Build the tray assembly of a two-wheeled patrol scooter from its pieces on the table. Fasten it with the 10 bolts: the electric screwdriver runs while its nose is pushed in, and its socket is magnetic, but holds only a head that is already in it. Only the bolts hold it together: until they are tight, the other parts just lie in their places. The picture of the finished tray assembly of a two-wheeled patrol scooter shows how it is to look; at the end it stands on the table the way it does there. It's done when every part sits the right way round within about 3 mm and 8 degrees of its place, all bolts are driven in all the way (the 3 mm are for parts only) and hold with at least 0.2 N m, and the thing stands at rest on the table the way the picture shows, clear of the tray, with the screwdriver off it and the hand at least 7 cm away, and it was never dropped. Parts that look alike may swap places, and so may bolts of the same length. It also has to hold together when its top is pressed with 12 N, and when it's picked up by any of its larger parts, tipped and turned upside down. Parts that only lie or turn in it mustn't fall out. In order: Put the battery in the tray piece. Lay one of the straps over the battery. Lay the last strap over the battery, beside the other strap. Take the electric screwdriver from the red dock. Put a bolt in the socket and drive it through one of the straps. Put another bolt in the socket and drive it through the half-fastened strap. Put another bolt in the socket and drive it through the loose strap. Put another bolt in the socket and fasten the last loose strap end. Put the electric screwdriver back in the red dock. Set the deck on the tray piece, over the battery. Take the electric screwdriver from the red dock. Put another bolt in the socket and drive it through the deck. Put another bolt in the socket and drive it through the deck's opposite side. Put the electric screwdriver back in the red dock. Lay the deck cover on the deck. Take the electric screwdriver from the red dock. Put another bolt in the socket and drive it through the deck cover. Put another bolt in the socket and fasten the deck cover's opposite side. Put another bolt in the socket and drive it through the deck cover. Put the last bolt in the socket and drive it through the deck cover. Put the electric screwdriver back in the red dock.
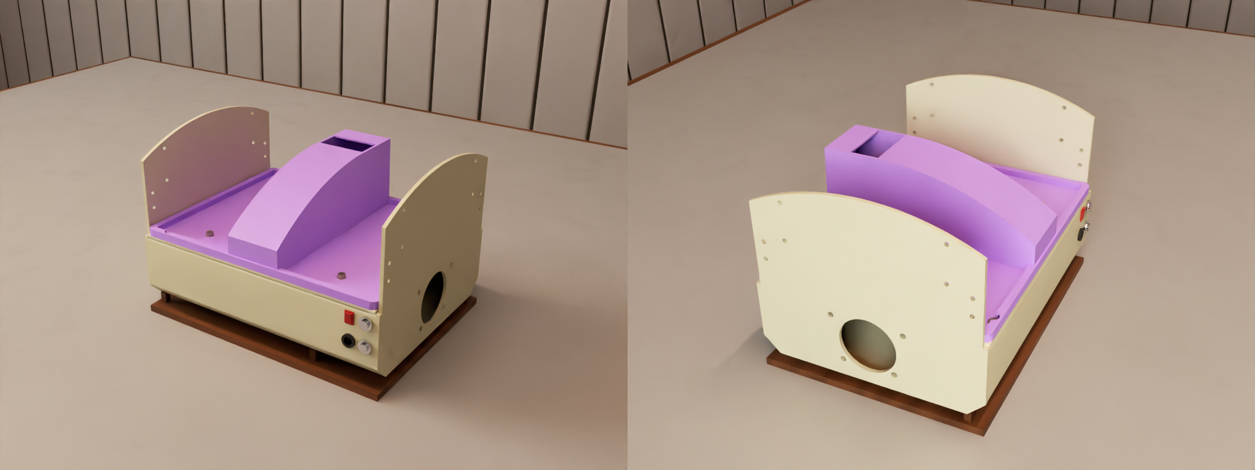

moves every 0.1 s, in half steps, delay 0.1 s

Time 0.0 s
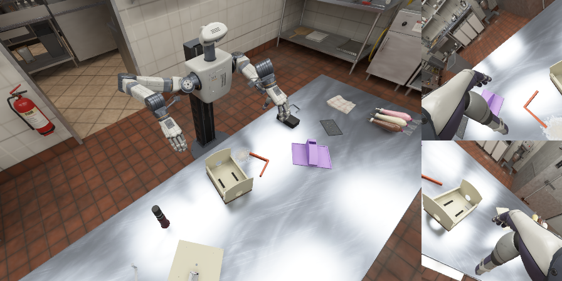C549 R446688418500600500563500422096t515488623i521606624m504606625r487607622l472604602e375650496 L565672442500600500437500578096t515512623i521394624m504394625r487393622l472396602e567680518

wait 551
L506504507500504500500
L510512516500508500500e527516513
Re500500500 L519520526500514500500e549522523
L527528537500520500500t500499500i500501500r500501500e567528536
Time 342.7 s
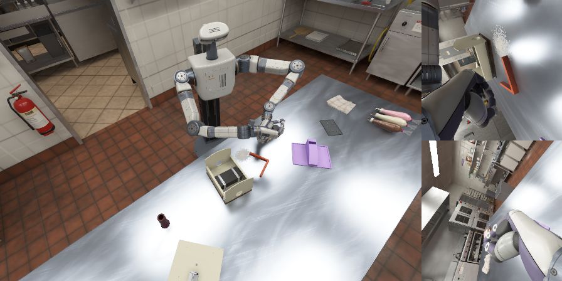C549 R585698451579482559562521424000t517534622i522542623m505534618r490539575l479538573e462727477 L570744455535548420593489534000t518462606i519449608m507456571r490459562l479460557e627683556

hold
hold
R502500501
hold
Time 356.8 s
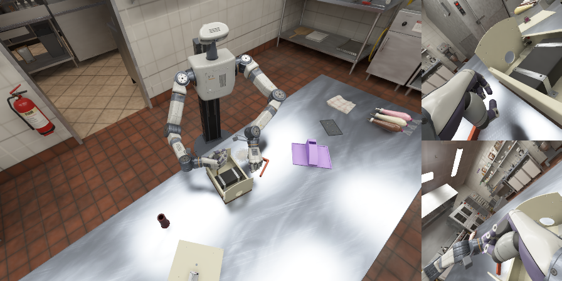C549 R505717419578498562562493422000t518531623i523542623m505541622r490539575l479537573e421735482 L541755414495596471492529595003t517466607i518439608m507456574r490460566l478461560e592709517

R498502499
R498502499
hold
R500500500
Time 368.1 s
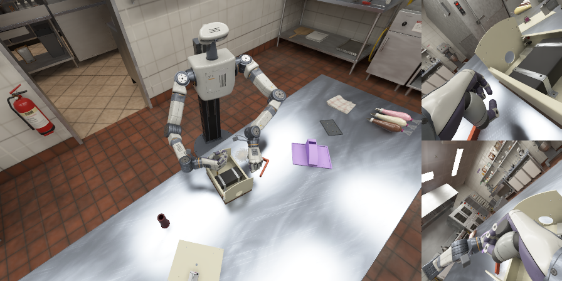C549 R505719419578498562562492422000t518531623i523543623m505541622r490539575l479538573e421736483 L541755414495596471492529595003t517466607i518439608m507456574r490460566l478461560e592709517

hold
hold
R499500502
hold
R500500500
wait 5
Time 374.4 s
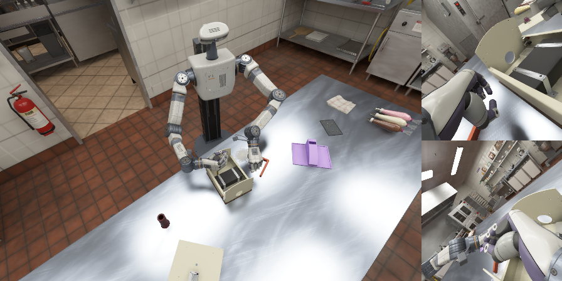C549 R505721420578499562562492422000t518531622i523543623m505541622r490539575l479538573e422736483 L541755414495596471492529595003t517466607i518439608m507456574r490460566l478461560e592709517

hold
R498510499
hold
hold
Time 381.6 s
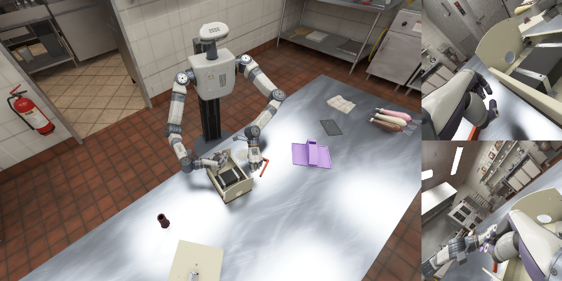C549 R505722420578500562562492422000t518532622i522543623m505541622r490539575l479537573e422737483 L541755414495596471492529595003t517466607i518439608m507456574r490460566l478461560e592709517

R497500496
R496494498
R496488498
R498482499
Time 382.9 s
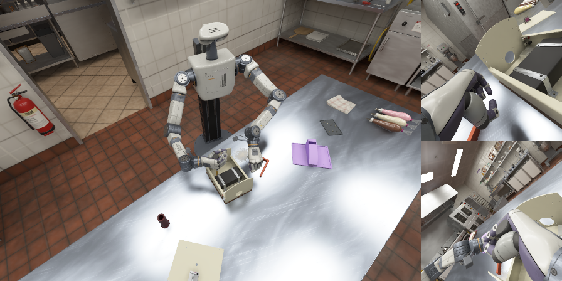C549 R505717419578498562562492422000t517532622i522543623m505541622r490539575l479537573e421736483 L541755414495596471492529595003t517466607i518439608m507456574r490460566l478461560e592709518

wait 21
Ri499497498
hold
hold
hold
Ri499497499
hold
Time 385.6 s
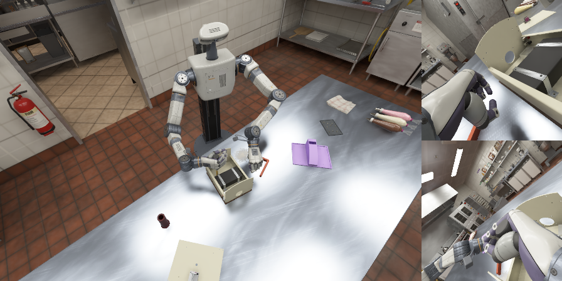C549 R505717419578498562562492422000t517532622i522543623m505541622r490539575l479537573e421736483 L541755414495596471492529595003t517466607i518439608m507456574r490460566l478461560e592709518

hold
hold
Rt501504500
hold
hold
hold
Rt501505499
hold
hold
hold
hold
hold
hold
hold
hold
hold
hold
hold
hold
hold
hold
hold
hold
hold
hold
Rt502505499
hold
hold
hold
Rt501504499
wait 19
Ri499498499
hold
hold
hold
hold
hold
Rt500504499
hold
hold
hold
hold
hold
hold
hold
hold
hold
R500496500 L506498505
L515494511502498501500
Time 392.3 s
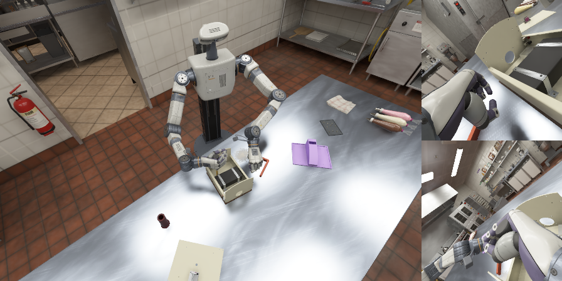C549 R505717419578498562562492422000t518532622i522543623m505541622r490539575l479537573e421736483 L541755414495596471492529595003t517466607i518439608m507456574r490460566l478461560e592709518

R502492501t501504499 L529488518
R502486501 L541482526504496502500
R500482500 L555480534505496503500e547478531
R497480501i499497499 L565478541505496503500
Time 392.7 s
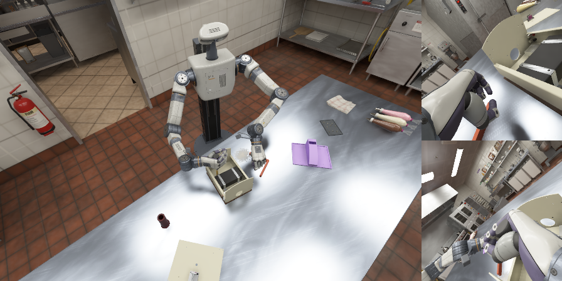C549 R505715419578498562562493422000t518532622i522543623m505541622r490539575l479537573e421735482 L547753417495596472490527596003t517466607i518439608m507456574r490460566l478461560e597708521

R497478501 L575480548506494501500
R502476501 L577484552508494502500
R502476501e492490494 L584490553508494502500e554478559
R502478501 L586494552508494502500
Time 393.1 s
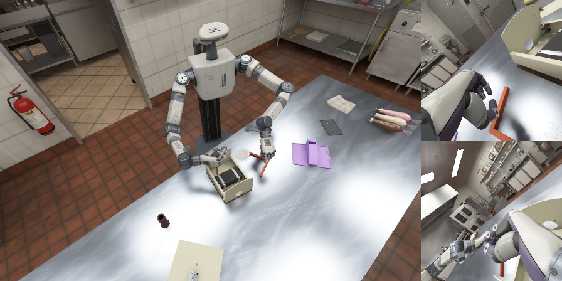C549 R505710419578498562562492422000t518532622i523544623m505541622r490539575l479537573e420733481 L565748429495597477485522596003t517466607i518439608m507456574r490460566l478461560e612703534

R497480501 L587498554508494502500
R499484502 L586498556507494503500
R499488502i498496498 L585498555507494503500e538478564
R502490501 L582496552508494502500
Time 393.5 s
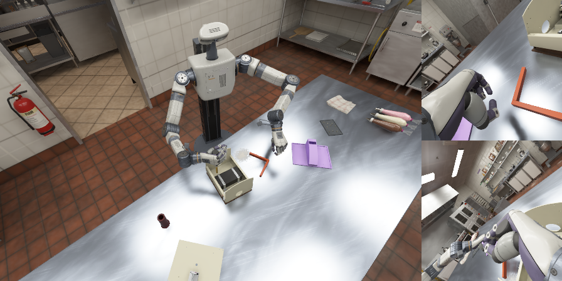C549 R505707419578498562562493422000t518532622i523544623m505541622r490539575l479537573e419732481 L581748439495598482480517597003t517466607i518439608m507456574r490460566l478461560e620700545

R500494500 L583496550508494502500
Ri499498499 L581498554507494503500
L584500557507494503500
L584500557508496502500
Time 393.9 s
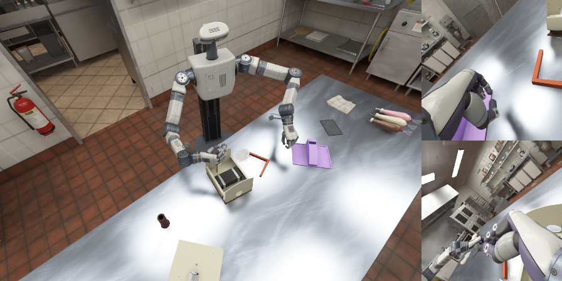C549 R505706419578498562562493422000t518532622i522543623m505541622r490539575l479537573e419732480 L599747451493599487476511596003t517466607i518439608m507456574r490460566l478461560e626696559

L584500557508494502500
L581500554507494503500e512478554
L583500554507494503500
L584500557508494502500
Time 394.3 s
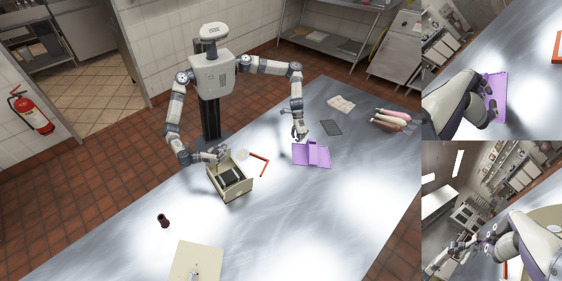C549 R505706419578498562562493422000t518532622i522543623m505541622r490539575l479537573e419732480 L617747463492599492472506596003t517466607i518439608m507456574r490460566l478461560e630692572

L585500560508494502500
L586500561507496503500
L589500560507496503500
L586502556508494502500
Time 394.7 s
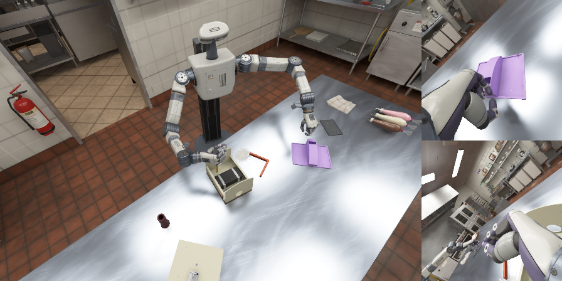C549 R505706419578498562562493422000t518532622i522543623m505541622r490539575l479537573e419731480 L638748478490599498467499595003t517466607i518439608m507456574r490460566l478461560e631689585

L585502555508494502500
L580502555506494501500
L580500555504496497500
L581502554503498495500
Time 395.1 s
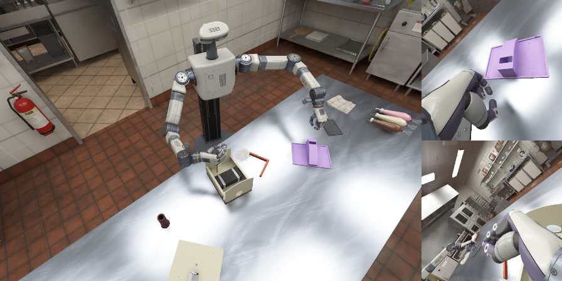C549 R505706419578498562562493422000t518532622i522543623m505541622r490539575l479537573e419731480 L656748490489599502464494593003t517466607i518439608m507456574r490460566l478461560e631688591

L583506554501498494500
Rt500504500 L584510557499500493500
L577516556497502492500
L570522553497502492500
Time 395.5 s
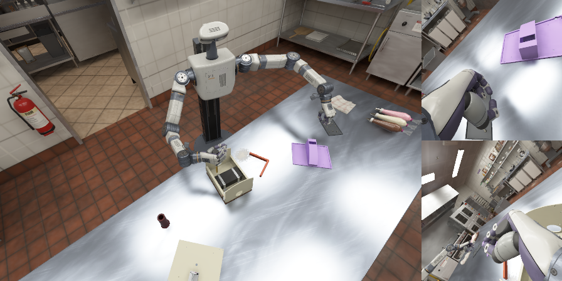C549 R505706419578498562562493422000t517531622i522543623m505541622r490539575l479537573e419731480 L674749502494600502463496593003t517466607i518439608m507456574r490460566l478461560e630687595

L561528544497502492500
L555534533
L543534522500502496500
R500498500 L527530517
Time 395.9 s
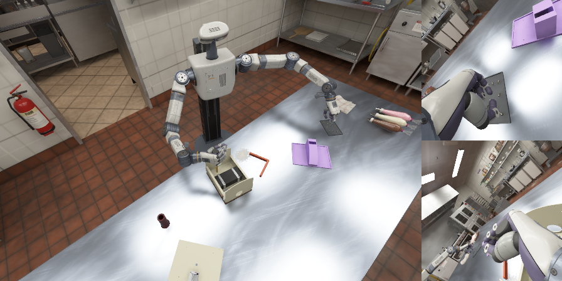C549 R505706419578498562562492422000t517531623i522543623m505541622r490539575l479537573e419731480 L686755510498600500464499593003t517466607i518439608m507456574r490460566l478461560e630689595

L513522510499500497500
Ri500498499 L505514504
L501508503
L500504500
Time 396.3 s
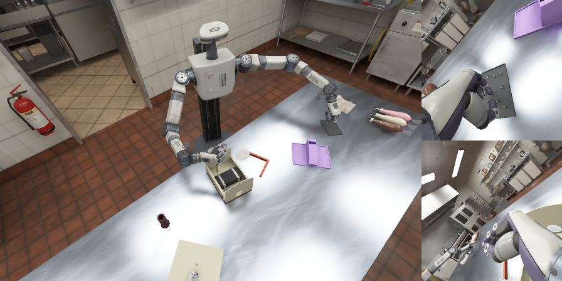C549 R505706419578498562562492422000t517531623i522543623m505541622r490539575l479537573e419731480 L690760512500600500465500594003t517466607i518439608m507456574r490460566l478461560e630691593

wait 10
Rt501505499
hold
hold
Rt501504499i499497499
hold
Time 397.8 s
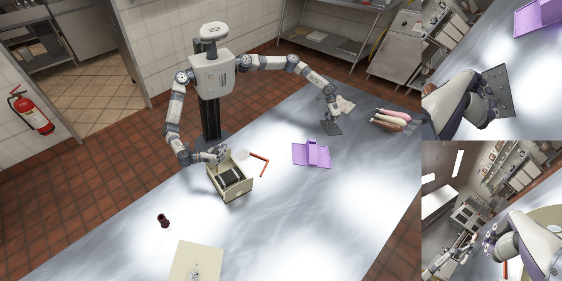C549 R505706419578498562562492422000t517532623i523543623m505541622r490539575l479537573e419731480 L690761512500600500465500594003t517466607i518439608m507456574r490460566l478461560e630691593

hold
hold
L500502500
L500508500e503496495
L500516500500502500500
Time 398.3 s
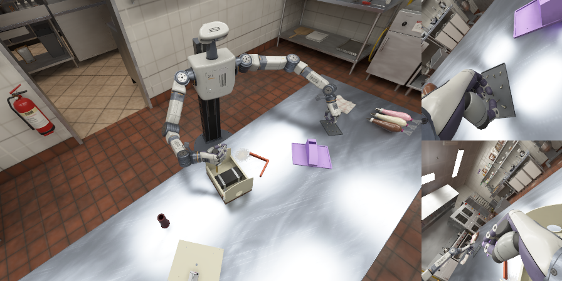C549 R505706419578498562562492422000t518532622i523544623m505541622r490539575l479537573e419731480 L690761512500600500465500594003t517466607i518439608m507456574r490460566l478461560e630691593

L500522500
L500526500
L500522500
Ri498496498 L499518502
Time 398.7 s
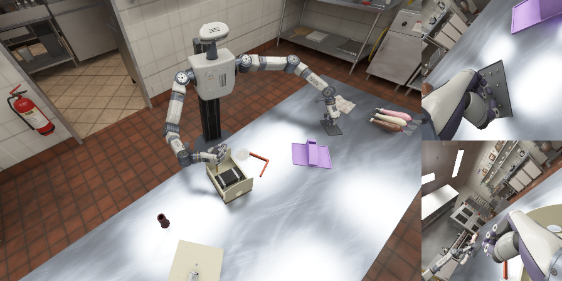C549 R505706419578498562562492422000t518532622i523544623m505541622r490539575l479537573e419732480 L690766512500600500465500594003t517466607i518439608m507456574r490460566l478461560e630692591

L501512503
Rt501504499 L502508501
hold
Ri499498499 L500506500500502500500t500501500
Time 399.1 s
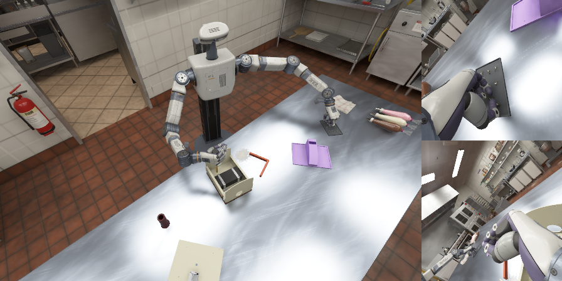C549 R505706419578498562562492422000t518531622i522543623m505541622r490539575l479537573e419732480 L690768512500600500465500594003t517466606i518439608m507456574r490460566l478461560e630693591

hold
L500502500
hold
hold
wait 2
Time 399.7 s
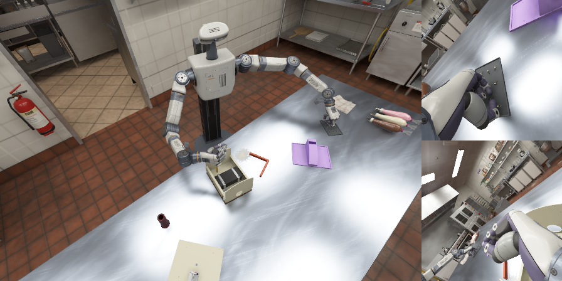C549 R505706419578498562562492422000t518532622i522543623m505541622r490539575l479537573e419732480 L690768512500600500466500594004t517467606i518440607m507456574r490460566l478461560e630693590

Li500499501
hold
Lt500498500i500501501
Lt500495500i500504501
Li500505500
Li500505500
Li501505500
Lt500499500i501504500
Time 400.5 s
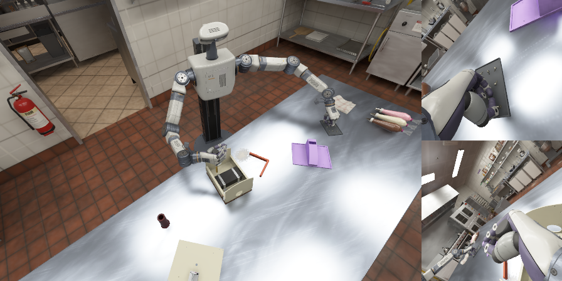C549 R505706419578498562562492422000t518532622i522543623m505541622r490539575l479537573e419732480 L690768512500600500466500594000t517462606i519445608m507456574r490460566l478461560e630693590

Lt500499500i500504500
Lt500497500i500502500
Lt500501500i499500500
Lt500499499i500501499m500500499r500500498l501500499
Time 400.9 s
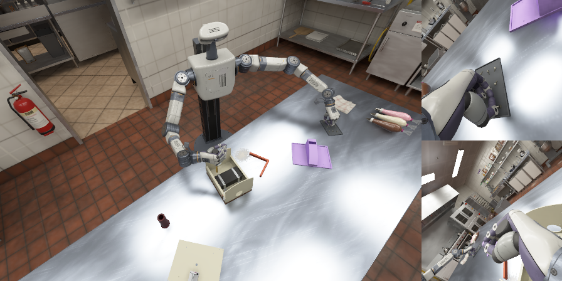C549 R505706419578498562562492422000t518532622i522543623m505541622r490539575l479537573e419732480 L690768512500600500466500594000t517461606i519448608m507456574r490460566l478461560e630693590

Lm500500498l501499498
Lr500500497
Lm500500498l500500498
Ll500500498
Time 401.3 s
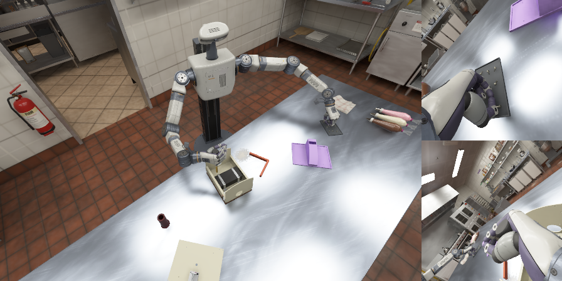C549 R505706419578498562562492422000t518532622i522543623m505541622r490539575l479537573e419732480 L690768512500600500466500594000t517461606i519448607m507456572r490460564l479460558e630693590

hold
Lr500499499
Lm500500499
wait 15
Rt500504500
hold
hold
Rt501504499
Li500502500
hold
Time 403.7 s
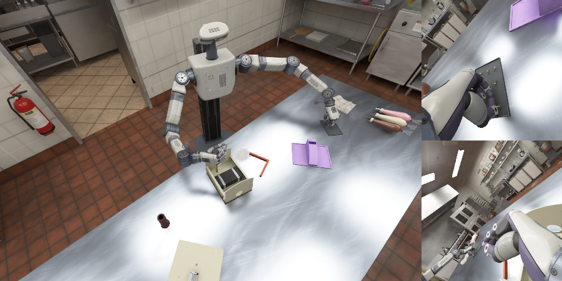C549 R505706419578498562562492422000t517531623i522543623m505541622r490539575l479537573e419732480 L690768512500600500466500594000t517461606i519448607m507456570r491459562l479460556e630693590

hold
hold
hold
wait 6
Lt500499500
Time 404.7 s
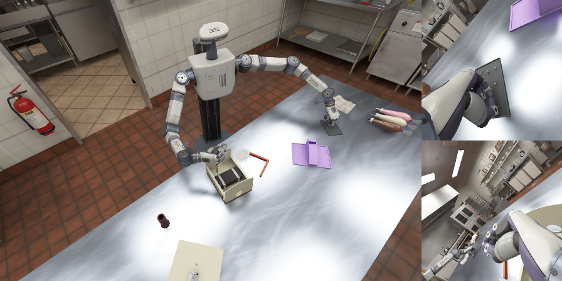C549 R505706419578498562562492422000t517531622i522543623m505541622r490539575l479537573e419732480 L690768512500600500466500594000t517461606i519448608m507456570r491459562l479460556e630693590

hold
hold
hold
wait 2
Le497514505
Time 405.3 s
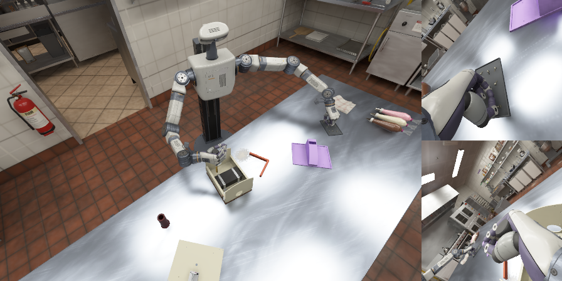C549 R505706419578498562562492422000t517531622i522543623m505541622r490539575l479537573e419732480 L690768512500600500466500594000t517461606i519448608m507456570r491459562l479460556e630693590

L500502500e495524506
Le495524506
Le496522505
Le494524504
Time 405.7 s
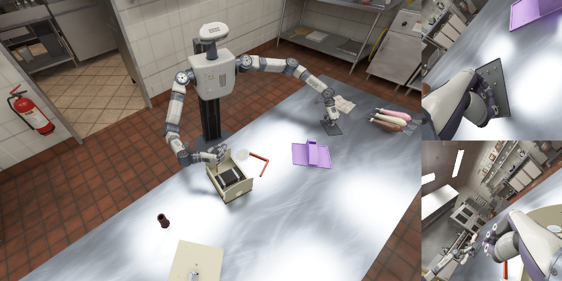C549 R505706419578498562562492422000t517531622i522543623m505541622r490539575l479537573e419732480 L690768512500600500466500594000t517461606i519449608m507456570r491459562l479460556e629697591

Le493526501
Le493526501
Le493528501
Le491530500
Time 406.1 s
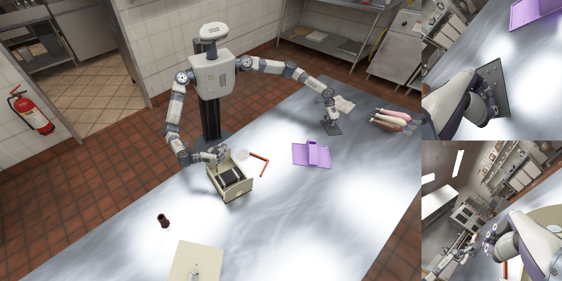C549 R505706419578498562562492422000t517531622i522543623m505541622r490539575l479537573e419732480 L690768512500600500466500594000t517461606i519448608m507456570r491459562l479460556e628702592

Le490534498
Le489536495
Le488536492
Rt500504499 Le485538489
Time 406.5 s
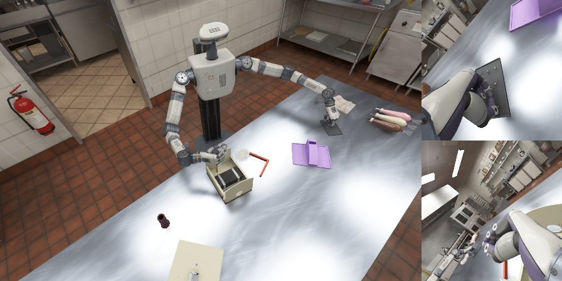C549 R505706419578498562562492422000t517531622i522543623m505541622r490539575l479537573e419732480 L690768512500600500466500594000t517461606i519449608m507456570r491459562l479460556e626709591

Li500501499e484540486
Le483540483
Le482540478
Le481538475
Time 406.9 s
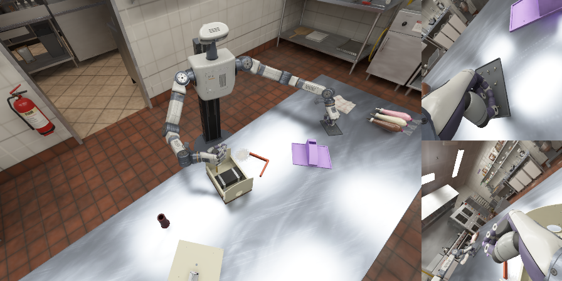C549 R505706419578498562562493422000t517532622i522543623m505541622r490539575l479537573e419732480 L690768512500600500466500594000t517461606i519448608m507456570r491459562l479460556e623718589

Le481536471
Le480536468
Le479532464
Le479528464
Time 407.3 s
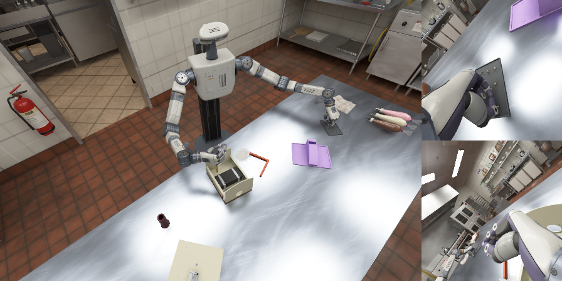C549 R505706419578498562562493422000t517532622i522543623m505541622r490539575l479537573e419732480 L690768512500600499466500594000t517461606i519448608m507456570r491459562l479460556e619726583

hold
hold
hold
hold
hold
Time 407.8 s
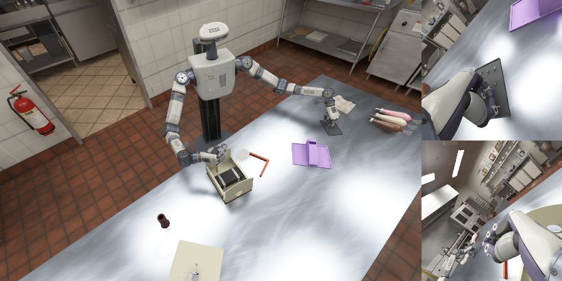C549 R505706419578498562562492422000t517532622i522543623m505541622r490539575l479537573e419732480 L690768512500600500466500594000t517461606i519448608m507456570r491459562l479460556e616729578

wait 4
R502492501 L502500501
R502486501
R502476501 L502494501
R505470503501502503500 L501486503
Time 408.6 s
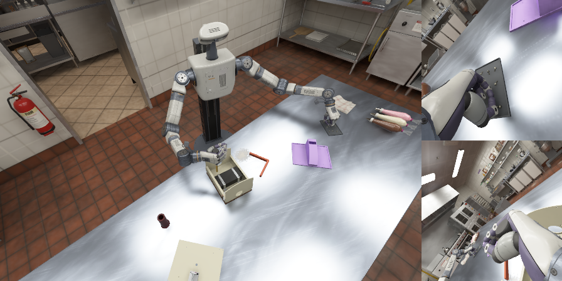C549 R505704419578498562562493422000t517532622i522543623m505541622r490539575l479537573e419731480 L690768512500600500466500594000t517461606i519448608m507456570r491459562l479460556e616729578

R514466502503502504500t501504499 L501478503
R523470502504502506500 L497470501499502497500
R533480500507504508500 L493458497498504495500
R543490498509506509500 L486444493499508493500
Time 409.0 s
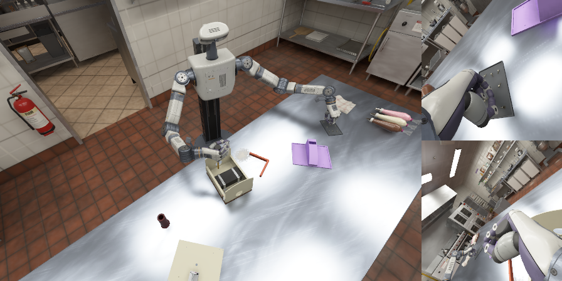C549 R510697419580498561561498420000t517532622i522543623m505541622r490539575l479537573e420728478 L690761512502600499468501595000t517461606i519448608m507456570r491459562l479460556e617728580

R552498498511506510500 L478430490498512490500
R555504497512508512500e513484486 L473422487497514488500
R559506497514508513500 L467410485496518485500e504494506
R560504495514508513500 L463404485497520483500
